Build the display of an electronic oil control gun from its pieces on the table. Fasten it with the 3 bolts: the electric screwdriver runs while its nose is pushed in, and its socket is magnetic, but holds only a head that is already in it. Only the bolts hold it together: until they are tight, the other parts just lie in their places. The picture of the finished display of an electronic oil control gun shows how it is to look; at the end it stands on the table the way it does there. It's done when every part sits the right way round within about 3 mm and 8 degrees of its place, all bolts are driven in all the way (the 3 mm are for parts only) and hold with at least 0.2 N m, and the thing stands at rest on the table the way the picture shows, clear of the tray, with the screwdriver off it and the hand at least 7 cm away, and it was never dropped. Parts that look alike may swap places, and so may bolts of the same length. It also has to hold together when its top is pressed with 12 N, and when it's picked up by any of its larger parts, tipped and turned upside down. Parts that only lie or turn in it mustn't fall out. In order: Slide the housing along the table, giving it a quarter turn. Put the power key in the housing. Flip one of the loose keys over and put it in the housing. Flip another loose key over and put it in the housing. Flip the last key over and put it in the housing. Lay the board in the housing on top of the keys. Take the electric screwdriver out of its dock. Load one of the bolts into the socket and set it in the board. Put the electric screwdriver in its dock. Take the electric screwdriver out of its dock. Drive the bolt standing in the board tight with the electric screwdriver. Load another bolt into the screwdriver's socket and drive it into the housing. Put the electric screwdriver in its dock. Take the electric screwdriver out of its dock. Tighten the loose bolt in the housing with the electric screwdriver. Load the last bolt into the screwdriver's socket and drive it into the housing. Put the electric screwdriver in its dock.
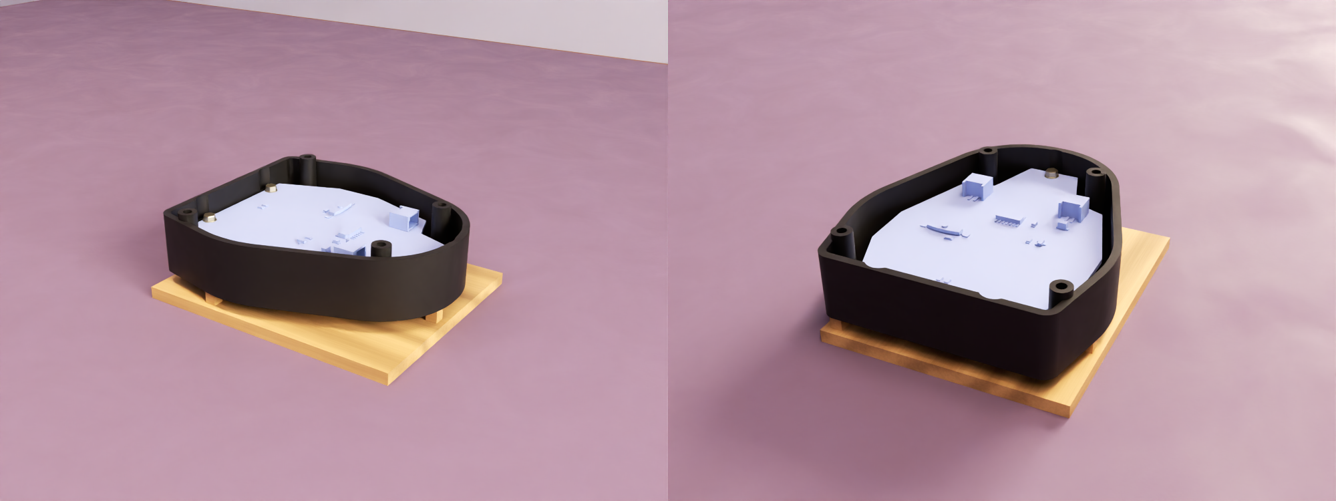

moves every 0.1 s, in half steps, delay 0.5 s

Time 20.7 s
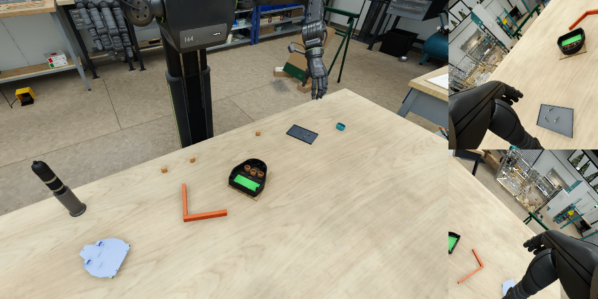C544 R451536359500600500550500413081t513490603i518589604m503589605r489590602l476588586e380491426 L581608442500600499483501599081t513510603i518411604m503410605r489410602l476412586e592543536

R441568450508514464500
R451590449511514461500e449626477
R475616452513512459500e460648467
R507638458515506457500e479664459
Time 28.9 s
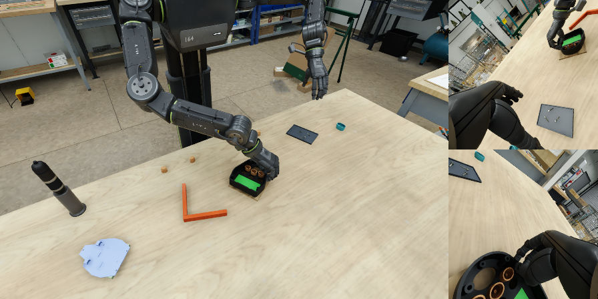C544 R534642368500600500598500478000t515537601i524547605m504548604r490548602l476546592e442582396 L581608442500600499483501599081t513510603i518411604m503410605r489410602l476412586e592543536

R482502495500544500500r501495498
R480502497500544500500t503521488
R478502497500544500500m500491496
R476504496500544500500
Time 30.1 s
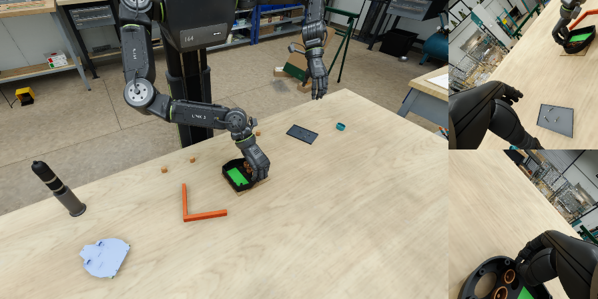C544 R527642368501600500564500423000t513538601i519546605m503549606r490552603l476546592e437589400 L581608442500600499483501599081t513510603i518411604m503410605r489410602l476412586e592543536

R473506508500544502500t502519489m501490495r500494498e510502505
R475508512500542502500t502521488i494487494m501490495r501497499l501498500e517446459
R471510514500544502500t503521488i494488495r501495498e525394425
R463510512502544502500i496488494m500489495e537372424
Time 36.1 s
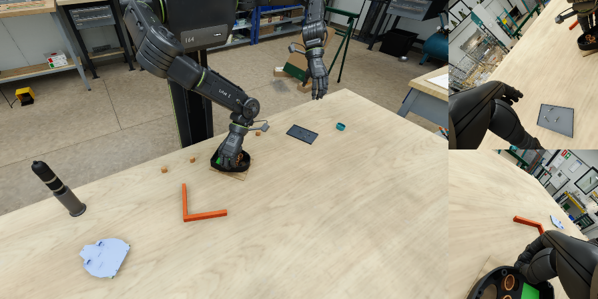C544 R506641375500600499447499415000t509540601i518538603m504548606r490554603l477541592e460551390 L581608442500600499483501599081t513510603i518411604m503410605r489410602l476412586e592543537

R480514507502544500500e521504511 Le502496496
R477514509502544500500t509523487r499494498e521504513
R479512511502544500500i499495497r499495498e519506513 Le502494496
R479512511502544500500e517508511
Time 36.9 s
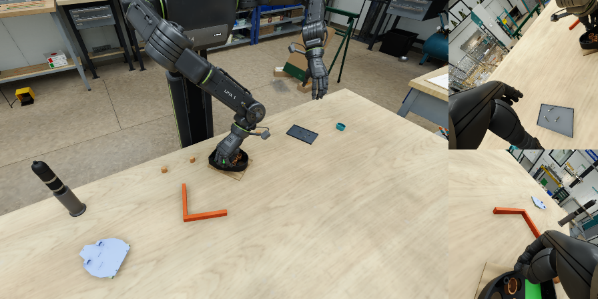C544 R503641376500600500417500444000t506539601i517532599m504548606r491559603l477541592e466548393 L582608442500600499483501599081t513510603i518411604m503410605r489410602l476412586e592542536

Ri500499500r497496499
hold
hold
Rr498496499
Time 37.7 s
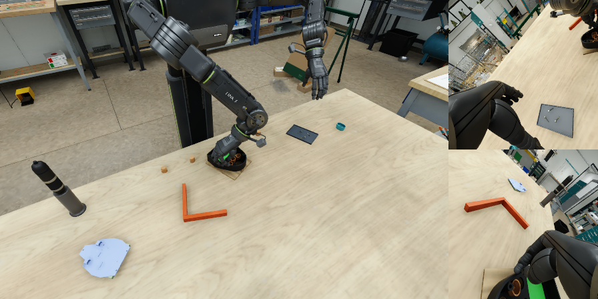C544 R500641377500600500405500469000t503540601i516530599m504548606r492562602l477541592e468547394 L581608442500600499483501599081t513510603i518411604m503410605r489410602l476412586e592543537

Rt505482504i501523506m499507500r497496500l500516500
Rt506480504i501518504m499509500r497495500l501510499
Rt508479504m500508500r497494500l501505499
Rt510478504i500504500m500504500r497494500l500503500
Rt511478504m500501500l500502500
R501506508t513478504r498494499
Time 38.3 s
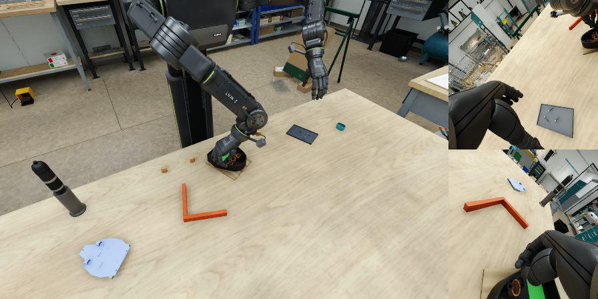C544 R500641377500600500405500470001t505537600i517548604m503552605r492563602l476554593e468548394 L581608442500600499483501599081t513510603i518411604m503410605r489410602l476412586e592543537

R499488508t510486502r498495499e504488502
R501462508t503507500i500497500m500499500r498498499l500495500
R500430502t500517498i500494499m500497499r500498500e500434498
R498416502t497518497l500501500e500422500 Le500506498
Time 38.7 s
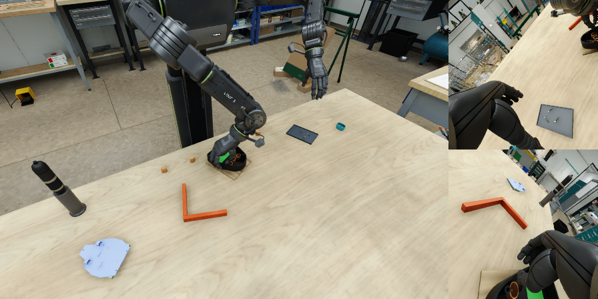C544 R499641377500600500405500469023t509522603i518557605m503559605r491561603l477559592e468547394 L581608442500600499483501599081t513510603i518411604m503410605r489410602l476412586e592543537

R498420500t499513497i500496499r500499500
R496442500t499495502i500505501m500502501r500501500e500450506
R498466500t499492502 Le500502498
Rt499492502
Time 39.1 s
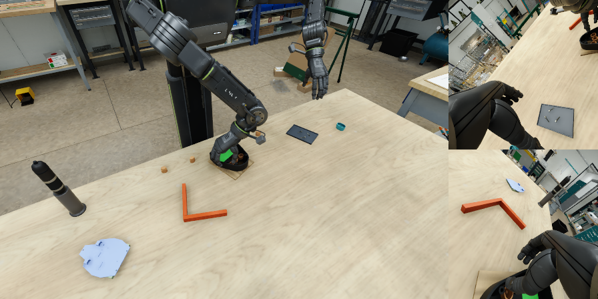C544 R500636378500600500405500470024t515520604i518555605m503557605r489558602l477556592e468542393 L582608442500600500483500599081t513510603i518411604m503410605r489410602l476412586e592541536

hold
hold
R496498502
hold
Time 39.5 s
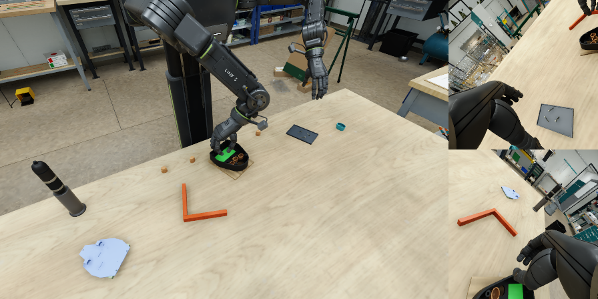C544 R500625378500600500405500470020t513524604i518556605m503557605r490558602l477559592e468531394 L581608442500600499483501599081t513510603i518411604m503410605r489410602l476412586e592543537

hold
hold
R498500500
hold
hold
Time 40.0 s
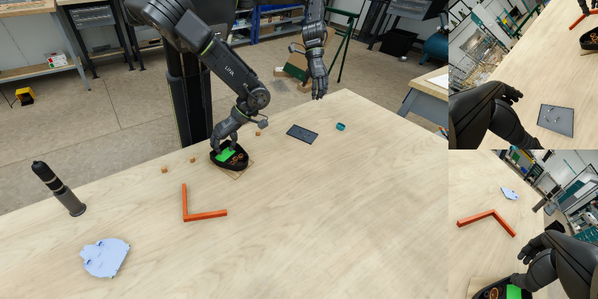C544 R500624378500600500405500470024t513521604i518557605m503558605r490558602l477559592e468530394 L581608442500600499483501599081t513510603i518411604m503410605r489410602l476412586e592543536

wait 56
B500502500
B500510500
B500523500
B501535500
B501545500
B501550500
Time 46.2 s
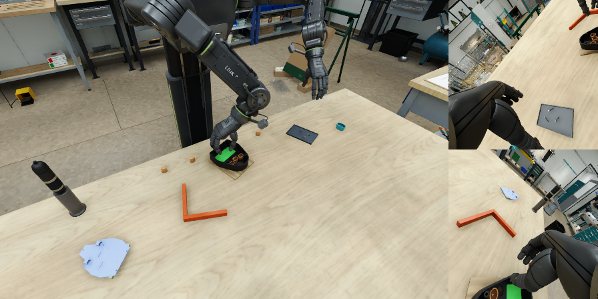C544 R500624378500600500405500470024t513521604i518557605m503558605r490558602l477559592e468530394 L581608442500600500483500599081t513510603i518411604m503410605r489410602l476412586e592543537

B500551500
B500547500
B500540500
B501530500
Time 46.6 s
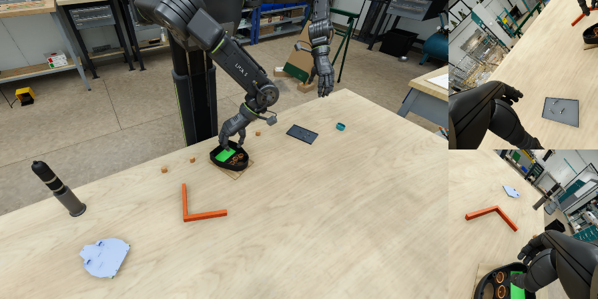C544 R509624383500600500405500470024t513521604i518557605m503558605r490558602l477559592e476530398 L591608447500600500483500599081t513510603i518411604m503410605r489410602l476412586e600543541

B501517500
hold
hold
hold
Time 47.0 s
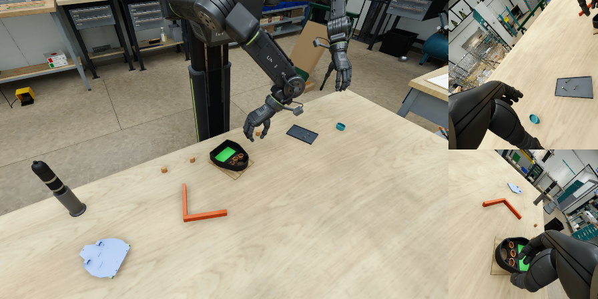C544 R531624395500600500405500470024t513521604i518557605m503558605r490558602l477559592e498530411 L612608460500600499483501599081t513510603i518411604m503410605r489410602l476412586e622543553

hold
hold
hold
hold
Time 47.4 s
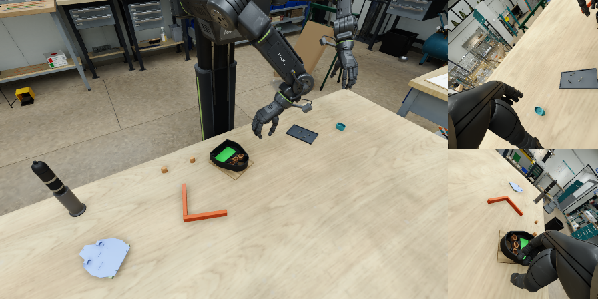C544 R534625396500600500405500470024t513521604i518557605m503558605r490558602l477559592e502530413 L615608461500600500483500599081t513510603i518411604m503410605r489410602l476412586e626543555

hold
hold
hold
hold
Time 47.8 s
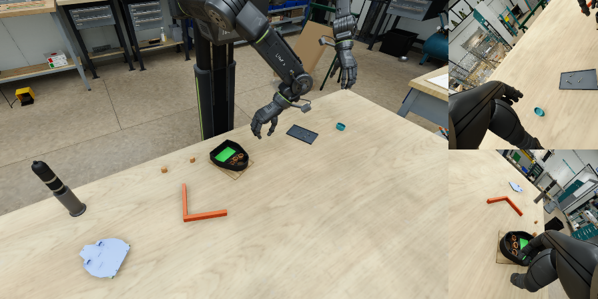C544 R534624396500600500405500470024t513521604i518557605m503558605r490558602l477559592e502531413 L616608461500600499483501599081t513510603i518411604m503410605r489410602l476412586e626543555

hold
hold
hold
hold
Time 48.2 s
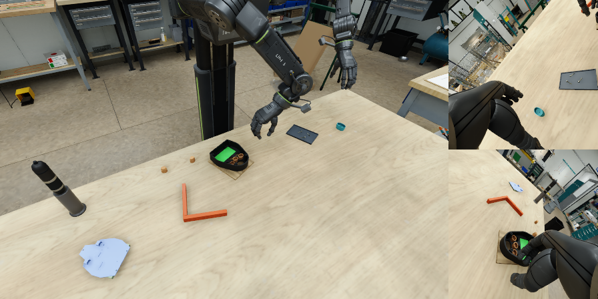C544 R534624396500600500405500470024t513521604i518557605m503558605r490558602l477559592e502530413 L615608461500600499483501599081t513510603i518411604m503410605r489410602l476412586e626543555

hold
L500496500
L500494500
hold
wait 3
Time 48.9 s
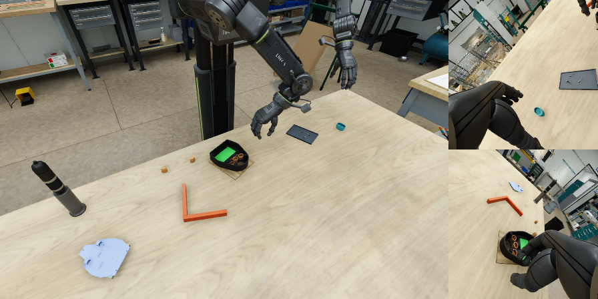C544 R534624396500600500405500470024t513521604i518557605m503558605r490558602l477559592e502530413 L616608461500600499483500599081t513510603i518411604m503410605r489410602l476412586e626543555

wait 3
R498500502
R497506512506496498500
R500516530518490495500e487518489
R500528556535480492500e473532480
R505538580549470487500e460546473
R507538603562460478500e444560468 Le500502496
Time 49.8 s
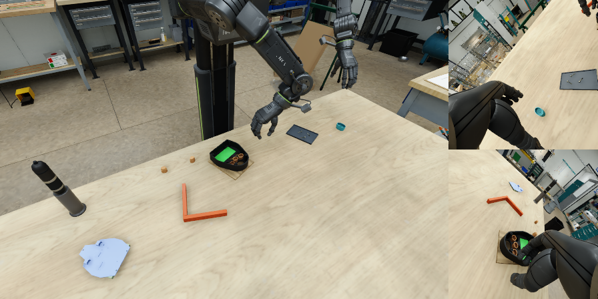C544 R534624396500600500405500470024t513521604i518557605m503558605r490558602l477559592e502530413 L616608461500600499483501599081t513510603i518411604m503410605r489410602l476412586e626542555

R512528617570452466500e426572467
R516510621575446455500e406584466 L498500502e500512500
R519482609572440441500e388588471
R514458587565438426500e371594480
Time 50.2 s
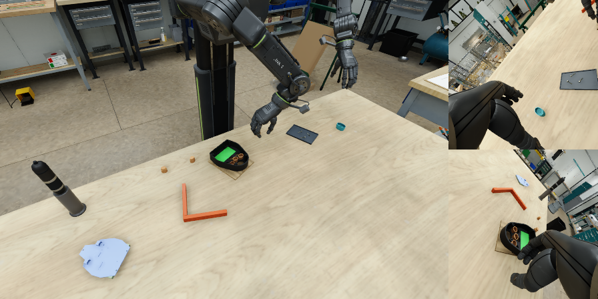C544 R535629405503598518408510461024t512521604i518557605m503558605r490558602l477559592e498535410 L616608461500600499483501599081t513510603i518411604m503410605r489410602l476412586e626542555

R506434555550436415500e354592493
R489418517530440408500e341584508
R467410480508442406500e332572525
R443408448484446411500e327554539
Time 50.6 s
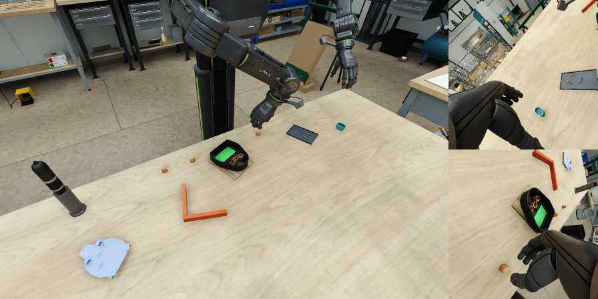C544 R538631428512579560431550448024t512521604i518558605m503558605r490558602l477559592e483549404 L616608461500600499483501599081t513510603i518411604m503410605r489410602l476412586e626542555

R419410427461450421500e330534551
R397414415440452434500e336510560
R385416414425454451500e347488566
R381420422416454469500e366468565
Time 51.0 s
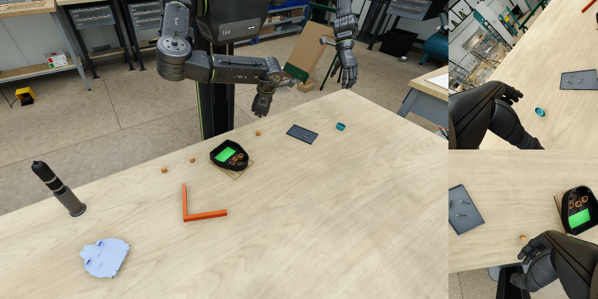C544 R538617434519555582490584446024t512521604i518558605m503558605r490558602l477559592e456563404 L616608461500600499483501599081t513510603i518411604m503410605r489410602l476412586e626542555

R384422436413454486500e386454563
R395428449416454501500e406446556
R410432462421458509500e427442549
R430442473431462516500
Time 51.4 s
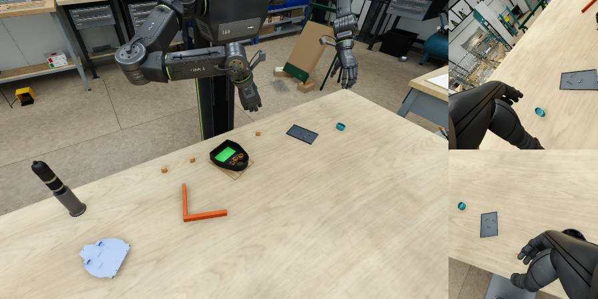C544 R525604421522566572537562431024t512521604i518558605m503558605r490558602l477559592e434567411 L616608461500600499483501599081t513510603i518411604m503410605r489410602l476412586e626542555

R447452483445468516500e462452530
R463462490459476515500
R476476496475484510500
hold
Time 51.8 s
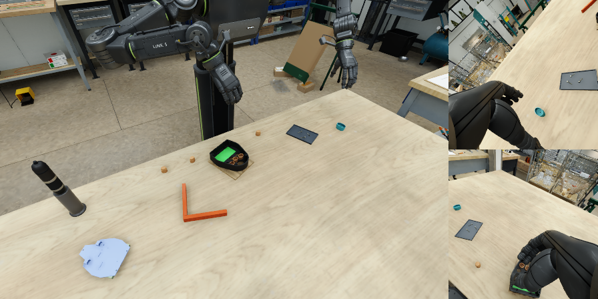C544 R503590408512595529564515424024t512521604i518558605m503558605r490558602l477559592e409557425 L616607461500600499483501599081t513510603i518411604m503410605r489410602l476412586e626543555

hold
hold
hold
hold
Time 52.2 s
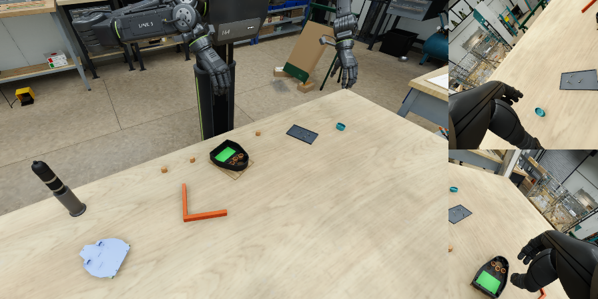C544 R495583404501600502575500433024t512521604i518558605m503558605r490558602l477559592e403549429 L616607461500600500483500599081t513510603i518411604m503410605r489410602l476412586e626542555

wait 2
R500502502t500499500i500501500m500501500r500501500l500501500
R500520502
R498542502l500501500
R498570502
R498590502
R498604502
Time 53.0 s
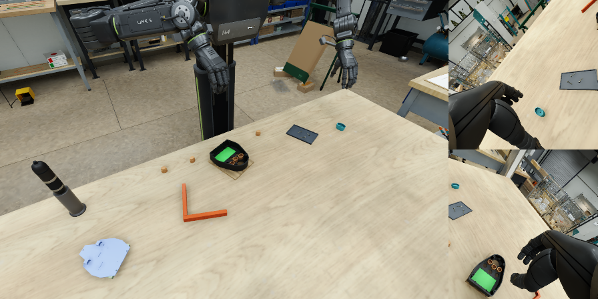C544 R495583404500600500575500434024t512521604i518558605m503558605r490558602l477559592e402549430 L616607461500600500483500599081t513510603i518411604m503410605r489410602l476412586e626542555

R498610504
R498610504
R498604504e507558512
R498588504
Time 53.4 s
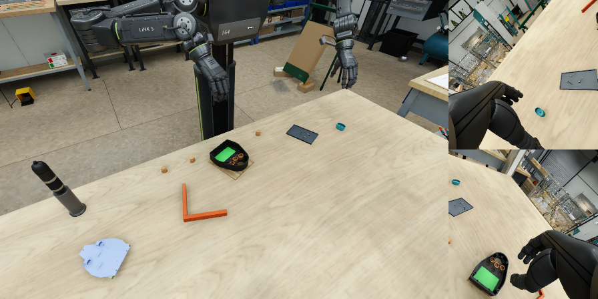C544 R495594404500600501575500434026t512520604i518558605m503559605r490559602l477560592e402550430 L616607461500600499483501599081t513510603i518411604m503410605r489410602l476412586e626542555

R498570504
R498540504
R498518504
hold
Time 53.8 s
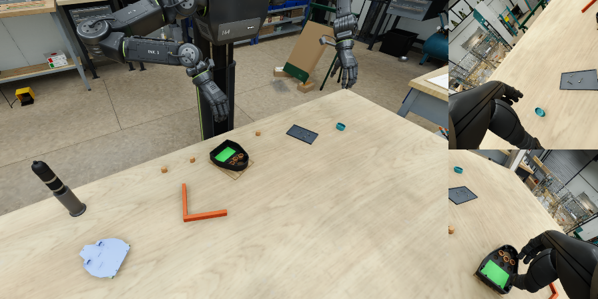C544 R495613404500600501575500434026t512520604i518558605m503559605r490559602l477560592e403559432 L616607461500600499483500599081t513510603i518411604m503410605r489410602l476412586e626542555

hold
hold
R500498500
hold
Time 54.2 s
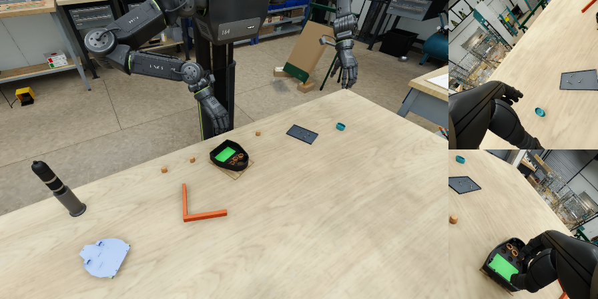C544 R494622405500600501575500434026t512520604i518558605m503559605r490559602l477560592e404564433 L616608461500600500483500599081t513510603i518411604m503410605r489410602l476412586e626542555

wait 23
R500504502
R500518502
R500536502
R502554500
R502566500
R502566502
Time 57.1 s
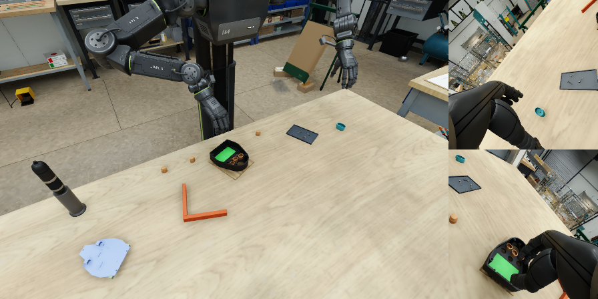C544 R495622404500600500575500434026t512520604i518558605m503559605r490559602l477560592e404564433 L616608461500600500483500599081t513510603i518411604m503410605r489410602l476412586e626542555

R500560502
R498546502
R498536502
R498530502
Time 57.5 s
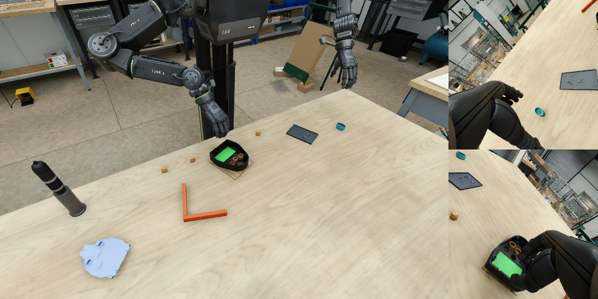C544 R495630404500600501575500434026t512520604i518558605m503559605r490559602l477560592e405570435 L616607461500600500483500599081t513510603i518411604m503410605r489410602l476412586e626542555

R500522502
R498514502
R500504502
hold
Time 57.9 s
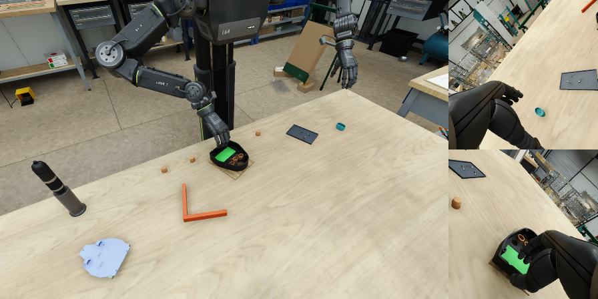C544 R495640404500600501575500434026t512520604i518558605m503559605r490559602l477560592e407575437 L616607461500600500483500599081t513510603i518411604m503410605r489410602l476412586e626542555

Rt500505500i500495500m500495500r500496500l500495500
Rr500495500
Rt500505500i500494500m500494500r500495500l500495500
Rt500504500i500494500m500494500r500495500l500494500
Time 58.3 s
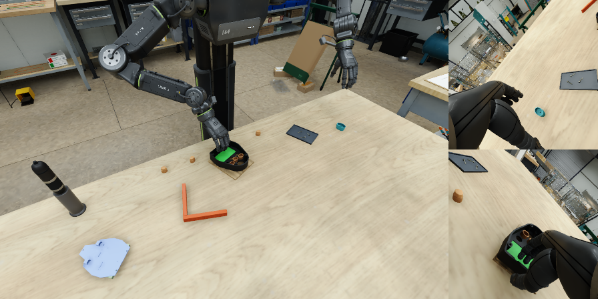C544 R495644404500600501575500434026t512520604i518558605m503559605r490559602l477560592e408577437 L616608461500600500483500599081t513510603i518411604m503410605r489410602l476412586e626542555

Rt500504500i500494500m500494500r500495500l500494500
Rt500504500i500494500m500494500r500495500l501494500
Rt500504500i500494500m500494500r500495500l501494500
Rt500505500i500495500m500498500r500495500l500494500
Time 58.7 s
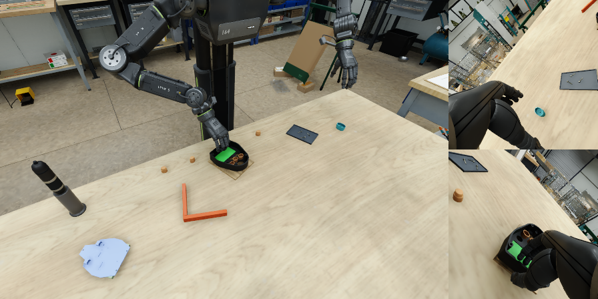C544 R495644404500600500575500434017t512524604i518554605m503554606r490555602l476556592e408577437 L616608461500600500483500599081t513510603i518411604m503410605r489410602l476412586e626542555

R498500502t500505500i500499499m500500499r500495500
Rt500505500r500495500
Rt500503499i500495499m500497499r500499499l500497500
Rt502515494i499488496m500494498r501496498l500496500
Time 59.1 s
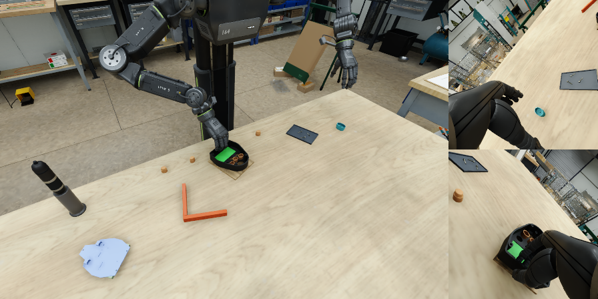C544 R495644404500600500575500434006t513529605i518548606m503548606r490549602l477549592e408577437 L616608461500600500483500599081t513510603i518411604m503410605r489410602l476412586e626542555

Rt503525486i498482492m501491496r501494497
Rt504530483i498480491m501491496
Ri498482491
Ri498482491l501498499
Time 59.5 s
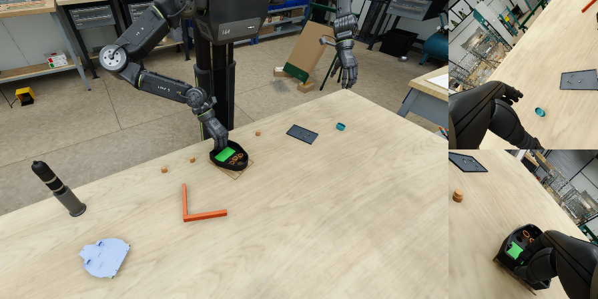C544 R495644404500600500575500434002t513533605i518547606m503547605r489546603l476544592e408577437 L616608461500600500483500599081t513510603i518411604m503410605r489410602l476412586e626542555

Ri498481491
hold
hold
hold
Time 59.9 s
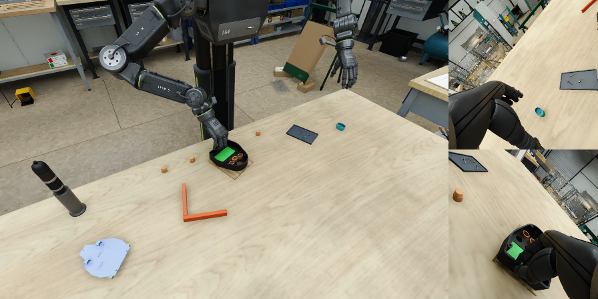C544 R495644405500600500575500434000t513534604i517544606m504544605r489544602l476540592e408577437 L616608461500600500483500599081t513510603i518411604m503410605r489410602l476412586e626542555

Rl500499500
R500500502500504500500t504530483
R506500502500512500500
R512500505500522500500i498482491
R518500505500532500500l499499499
R520500505498536500500
R520500503498536500500
R518500501500530500500
